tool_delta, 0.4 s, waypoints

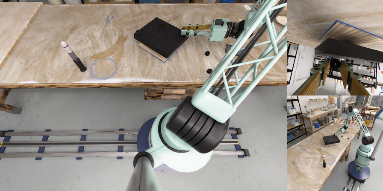R 293 518 749, -92 23 33, -33 0 -94, 33. Base. Head -26 65. Camera 653, 0 91 42, 100 0 0

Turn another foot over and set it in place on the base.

R504501501500501499497 B500500500 E503500
